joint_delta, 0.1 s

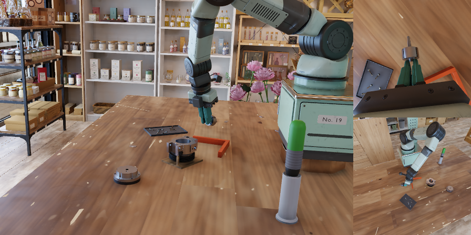R joints -23 62 -44 121 -125 -25 61, 345 -187 66, -17 -29 -94, -87 50 0, 8. Camera 312 1167 430, 10 -96 -26, -99 -11 3

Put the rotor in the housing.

R565448537516522514430492
